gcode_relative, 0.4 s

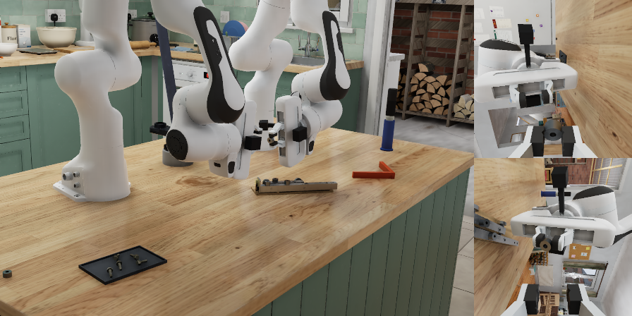R 409 -145 938, 8 99 -11, 1 11 99, 26. L 405 -58 923, -10 -98 -17, 1 17 -98, 16. Camera 1260 -1361 1295, -58 77 -27, 79 61 3

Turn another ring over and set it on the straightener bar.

T1 G91 G1 X25.2 Y-41.7 Z15.3 A-12.8 B1.1 C-9.9 S25.7
T2 G91 G1 X5.6 Y18.0 Z-10.9 A13.2 B-1.4 C-7.7 S11.9
